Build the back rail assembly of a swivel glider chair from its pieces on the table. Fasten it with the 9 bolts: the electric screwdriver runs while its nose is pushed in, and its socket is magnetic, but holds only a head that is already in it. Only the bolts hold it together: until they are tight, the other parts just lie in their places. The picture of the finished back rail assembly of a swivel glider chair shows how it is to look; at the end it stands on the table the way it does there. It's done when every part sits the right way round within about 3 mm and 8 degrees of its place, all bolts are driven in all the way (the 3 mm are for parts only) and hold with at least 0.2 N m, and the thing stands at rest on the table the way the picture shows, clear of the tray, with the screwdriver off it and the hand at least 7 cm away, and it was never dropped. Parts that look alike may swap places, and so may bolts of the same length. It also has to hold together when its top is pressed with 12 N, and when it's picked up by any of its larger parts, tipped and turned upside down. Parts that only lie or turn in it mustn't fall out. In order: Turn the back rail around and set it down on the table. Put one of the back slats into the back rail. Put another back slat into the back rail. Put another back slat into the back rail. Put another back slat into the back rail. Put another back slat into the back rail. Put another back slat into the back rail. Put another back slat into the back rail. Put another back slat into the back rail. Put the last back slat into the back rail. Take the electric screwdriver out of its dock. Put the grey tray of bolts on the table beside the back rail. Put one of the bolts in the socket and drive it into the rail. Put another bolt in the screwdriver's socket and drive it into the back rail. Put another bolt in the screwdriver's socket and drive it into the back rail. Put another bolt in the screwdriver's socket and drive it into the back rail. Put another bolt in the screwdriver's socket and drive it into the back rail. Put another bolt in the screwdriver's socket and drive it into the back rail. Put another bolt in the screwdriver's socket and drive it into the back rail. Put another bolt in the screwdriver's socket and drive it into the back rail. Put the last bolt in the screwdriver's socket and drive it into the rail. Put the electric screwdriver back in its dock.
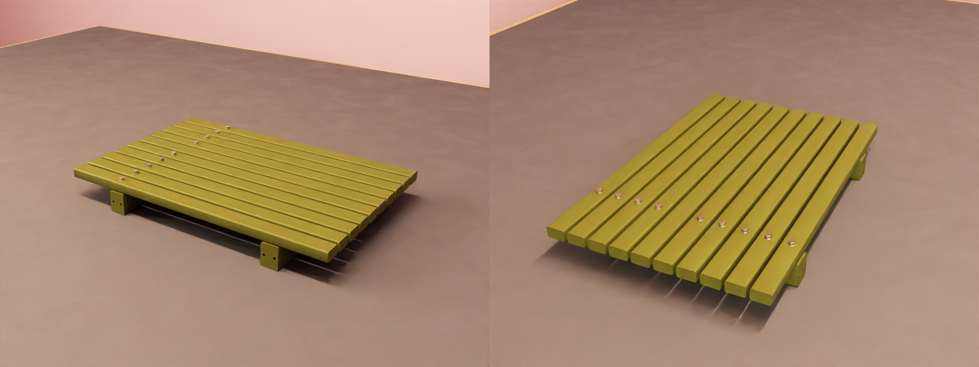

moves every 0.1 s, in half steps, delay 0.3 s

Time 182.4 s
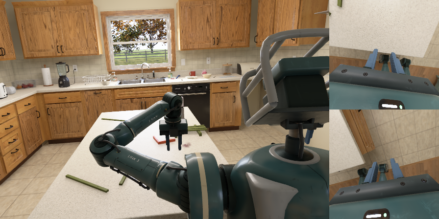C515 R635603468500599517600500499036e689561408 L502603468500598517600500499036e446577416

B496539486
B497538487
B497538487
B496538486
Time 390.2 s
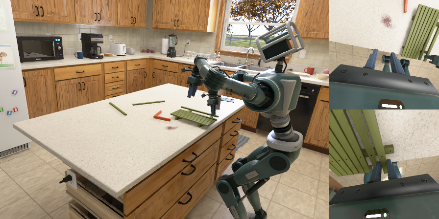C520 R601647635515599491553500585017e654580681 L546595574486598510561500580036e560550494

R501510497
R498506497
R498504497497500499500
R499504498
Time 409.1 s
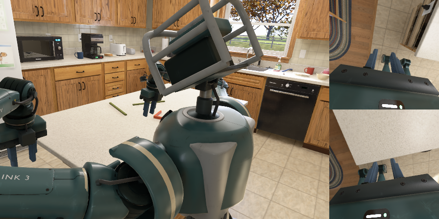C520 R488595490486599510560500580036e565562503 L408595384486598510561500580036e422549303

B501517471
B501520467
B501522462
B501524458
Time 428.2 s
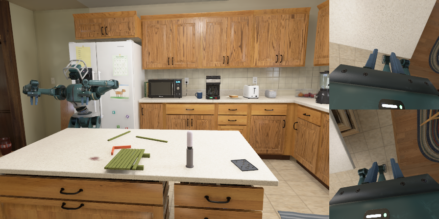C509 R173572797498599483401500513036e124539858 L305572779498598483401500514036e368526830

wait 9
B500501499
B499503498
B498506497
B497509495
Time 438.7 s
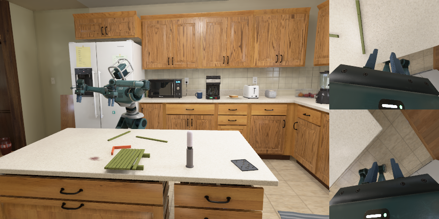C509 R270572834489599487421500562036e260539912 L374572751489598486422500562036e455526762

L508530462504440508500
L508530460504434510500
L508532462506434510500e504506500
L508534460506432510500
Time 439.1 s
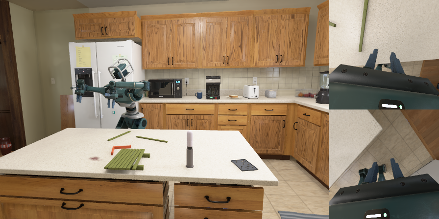C509 R270572834489599487421500562036e260539912 L375576745490598486406495535036e455528762

L506532460504432510500
L506534462504434510500
L508534460504434510500
L508534460504434510500
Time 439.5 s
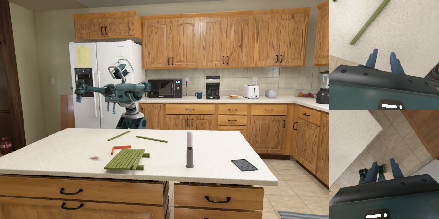C509 R270572834489599486421500562036e260539912 L377584737490598485402488483036e456530762

L508532462504432510500e494504496
L506532462504432510500
L506530462504434510500
L506532462505434512500
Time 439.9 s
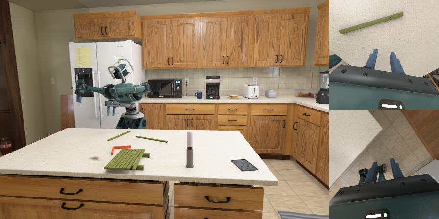C509 R270572834489599487421500562036e260539912 L379591728491598484424483437036e455533761

L506532462503434512500
L508532462502434510500
L508532460504434510500
L508532458505432512500e486506495
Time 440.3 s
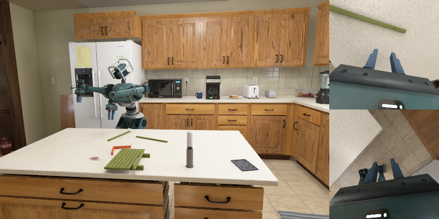C509 R270572834489599487421500562036e260538912 L381598719492598483467482407036e453535759

L508532460503432512500
L508532460503434512500
L508532460503434512500
L506530460503434512500
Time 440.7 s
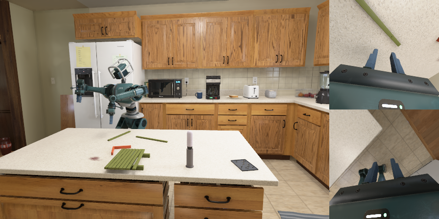C509 R270572834489599487422500562036e260539912 L382606710493598483518484403036e450537758

L506532462503434512500
L508534462503436512500e476510493
L505536466502448510500
L503538474500460508500
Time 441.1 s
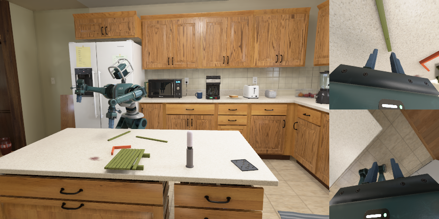C509 R270572834489599487421500562036e260539912 L384613701493598481565490425036e446540756

L501536488500476504500
L502526496500490502500
L500514500
hold
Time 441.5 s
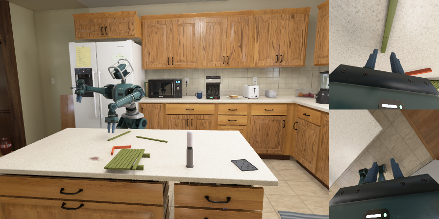C509 R270572834489599487421500562036e260539912 L385621695493598480588497453036e441543755

hold
hold
L500500500
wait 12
L500508500
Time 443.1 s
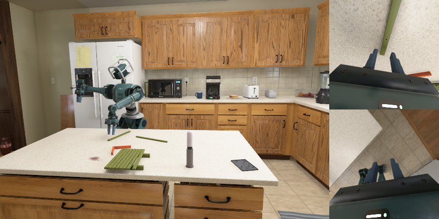C509 R270572834489599487421500562036e260539912 L385624695493598480589497455036e440545754

L502518500
L502530500
L500540502
L498536502
L500528500
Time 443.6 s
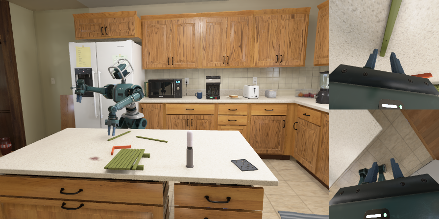C509 R270572834489599487421500562036e260539912 L385626695493598480589497455036e440546754

L500516500
hold
hold
L500500500500500498464
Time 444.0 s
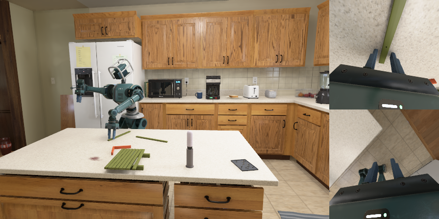C509 R270572834489599487421500562036e260539912 L385634695493598481589497455036e438549754

hold
hold
hold
hold
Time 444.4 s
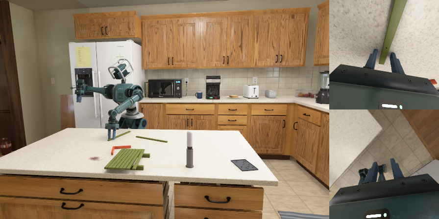C509 R270572834489599487421500562036e260539912 L385634695494598480589496455031e438550754

hold
L500496500
L500482500
L502466500
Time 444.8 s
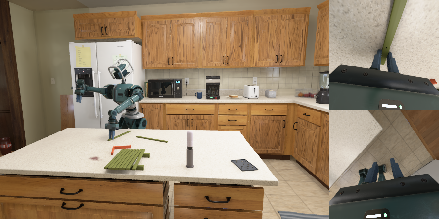C509 R270572834489599487421500562036e260539912 L385634695494598480589496455017e437550754

L500450502
L500442502
L500448500
L500464500
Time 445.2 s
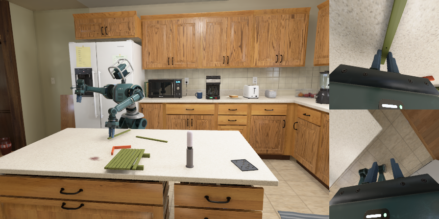C509 R270572834489599487421500562036e260539912 L385629695494598480589496455017e439548754

L500482500
hold
hold
hold
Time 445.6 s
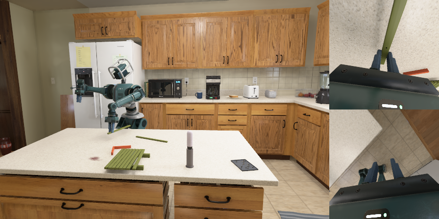C509 R270572834489599487421500562036e260539912 L385619695494598480589496455017e441544755

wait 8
L498498502500502500500
L494494508500510498500
L489486514500522496500
L481478527500538492500e502482502
L476472537498552490500
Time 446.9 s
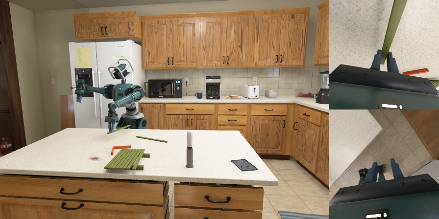C509 R270572834489599487421500562036e260539912 L385619695494598480589496455017e441543755

L474468541498558490500
L474468543498562490500
L472466545497564488500
L472466545497562488500
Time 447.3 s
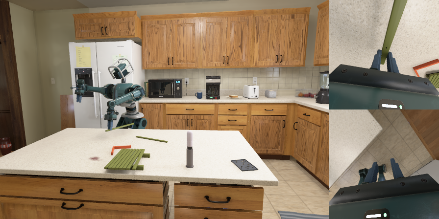C509 R270572834489599486421500562036e260538912 L381614701494598480573491432017e442540755

L470466545497562488500
L470466545498562490500e494478502
L470468545498562490500
L470468545497562488500
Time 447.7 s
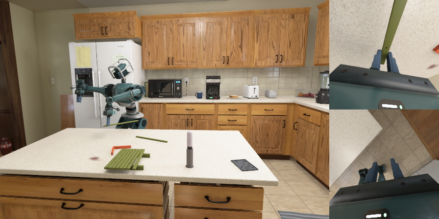C509 R270572834489599487421500562036e260538912 L375607711493598481532485406017e444537756

L468466543497562488500
L468466543498564490500
L472466545496564490500
L474466545496562490500e488478505
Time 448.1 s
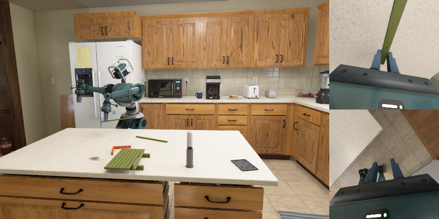C509 R270572834489599487421500562036e260538912 L369600721492598483483481403017e442533756

L472466545496562490500
L472466543496562490500
L472466543496562490500
L470466547496564490500
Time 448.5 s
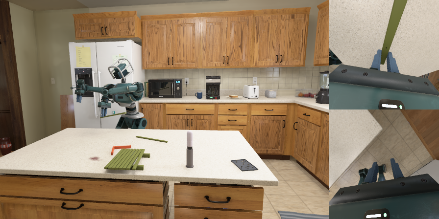C509 R270572834489599487421500562036e260539912 L362592730491598484438482424017e439529757

L470466547496564490500
L470466547496562490500e476478505
L472466547496562492500
L472466547496564492500
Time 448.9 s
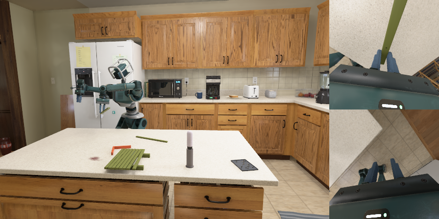C509 R270572834489599487421500562036e260539912 L355584740491598485408485463017e435526757

L472466545494562492500
L472466543494562492500
L474470541494558492500e472480507
L477474535496552492500
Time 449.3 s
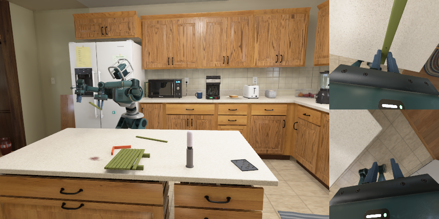C509 R270572834489599487421500562036e260539912 L349577751490598486401491511017e430522758

L481480525498538496500
L489490516498524498500
L496496506
L498498502
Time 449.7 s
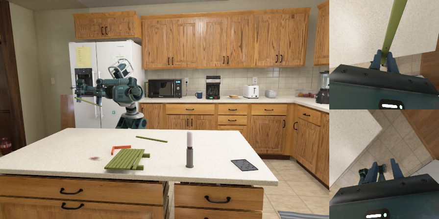C509 R270572834489599487421500562036e260539912 L343570760490599486415499553017e423518759

hold
hold
hold
hold
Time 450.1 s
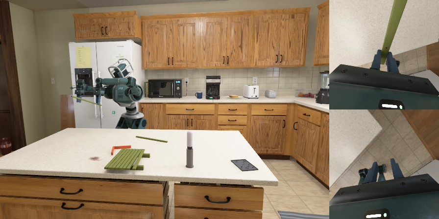C509 R270572834489599487421500562036e260539912 L341569762489599487422500562017e422518760

B500500503
B500500510
B500500521
B500500532
B500500543
B500500552
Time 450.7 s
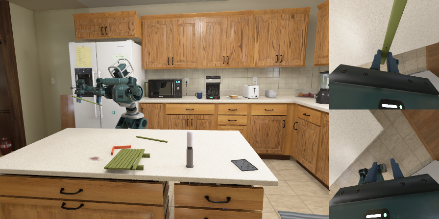C509 R271572832490599486420500560036e259539910 L344569761490599486420500560017e423518760

B500500560
B500500565
B500500570
B500500574
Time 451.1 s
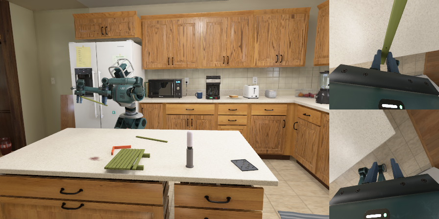C509 R278572816492599485413500548036e256539894 L360569756491599485412500548017e438518765

B500500576
B500500577
B500500575
B500500572
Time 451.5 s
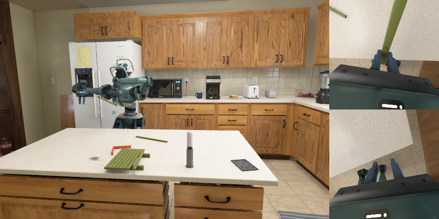C509 R294572793495599484404500528036e255539865 L387569753495599484404500528017e460518778

B500500567
B500500561
B500500554
B500500545
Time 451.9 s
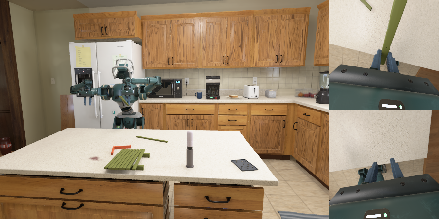C509 R316572773499599483400500505036e262539834 L416569756499599483400500505017e481518798

B500500536
B500500526
B500500514
hold
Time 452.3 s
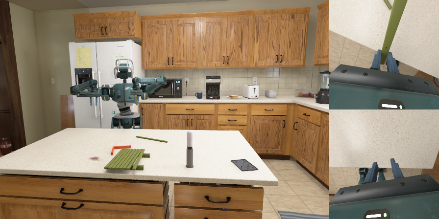C509 R333572763502599483401500490036e271539813 L434569761501599483401500489017e493518814

hold
hold
hold
hold
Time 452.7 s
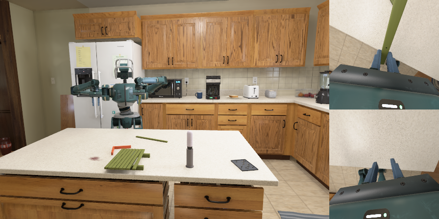C509 R337572761502599483401500486036e274539807 L438569763502599483401500486017e496518820

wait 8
B501502500
B501505500
B502508500
B503511500
B504513500
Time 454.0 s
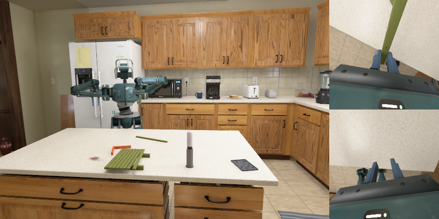C509 R337572761502599483401500486036e274539807 L439569763502599483401500486017e496518819

B504515500
B504518499
B505521499
B506522500
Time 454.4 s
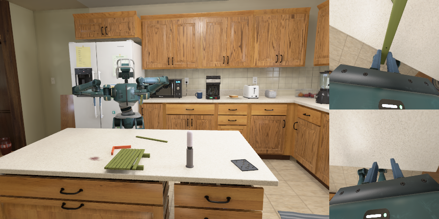C509 R342572761502599483401500486036e279539807 L443569762502599483401500486017e501518819

B507524500
B507527500
B508529500
B508530499
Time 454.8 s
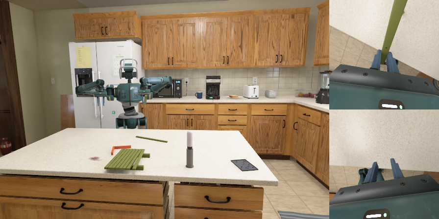C509 R351572760502599483401500486036e288539806 L452569761502599483401500486017e510518818

B509532499
B509534500
B509535500
B510536499
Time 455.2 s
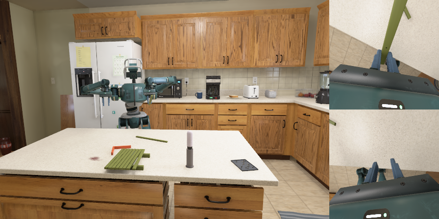C509 R364572758502599483401500486036e300539804 L465569760502599483401500486017e523518816

B510537499
B510538500
B510538500
B511539499
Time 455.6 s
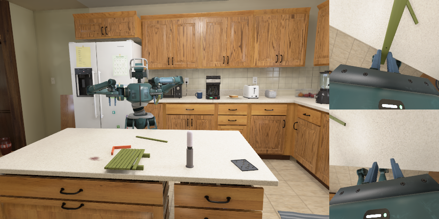C509 R379572756502599483401500486036e316539803 L481569758502599483401500486017e538518814

B511539499
B510539499
B510539500
B510539500
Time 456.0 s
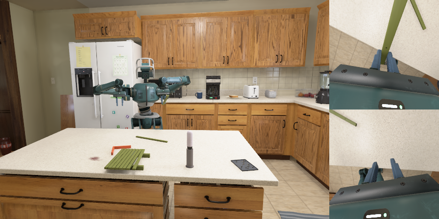C509 R397572754502599483401500487036e334539800 L498569755502599483401500486017e556518811

B510538499
B510537499
B510536500
B510535500
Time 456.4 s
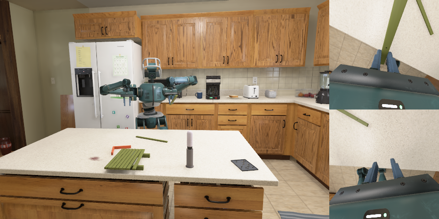C509 R414572752502599483401500487036e351539798 L516569753502599483401500487017e574518809

B509534499
B509533499
B508532500
B508529500
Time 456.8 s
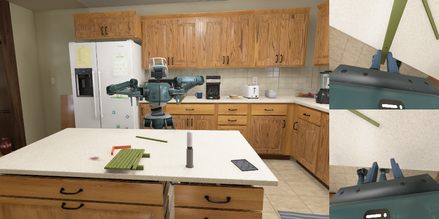C509 R431572750502599483401500487036e368539796 L532569750502599483401500487017e590518806

B507528500
B507526499
B506524499
B506522500
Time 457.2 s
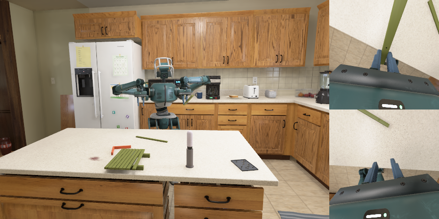C509 R445572748502599483401500487036e382539795 L547569749502599483401500487017e605518804

B505519500
B505517500
B504515500
B503512500
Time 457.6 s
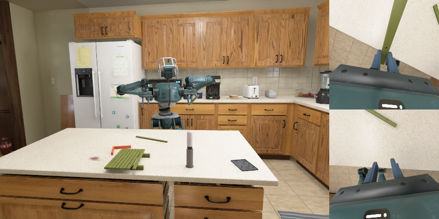C509 R456572746502599483401500487036e393539793 L558569747502599483401500487017e616518803

B503509500
B502507500
B501504500
hold
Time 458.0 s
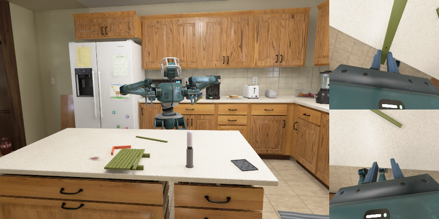C509 R463572745502599483401500487036e400539792 L564569746502599483401500487017e622518802

hold
hold
hold
hold
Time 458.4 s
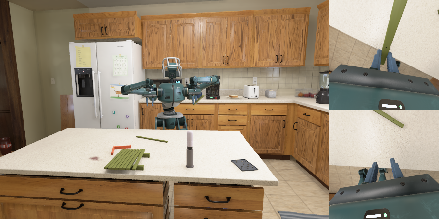C509 R465572745502599483401500487036e402539792 L566569746502599483401500487017e624518801

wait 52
R500504496500502500500
R499514486502506500500
R497526470504512498500
R492538454506520498500
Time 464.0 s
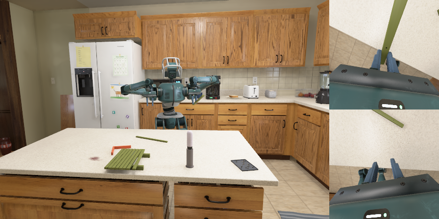C509 R465572745502599483401500487036e402539792 L566569746502599483401500487017e624518802

R489550440508526498500
R487556430508528498500
R485556429508528498500
R487554430508528498500
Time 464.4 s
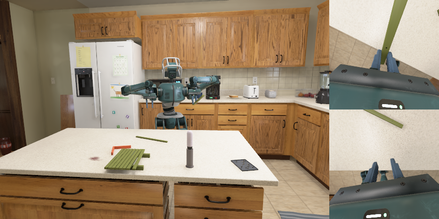C509 R464577739502599486400501497036e404540790 L566569746502598483401500487017e624518802

R487556430506530500500
R485558429506530500500
R487556430508528500500
R489550434506528500500
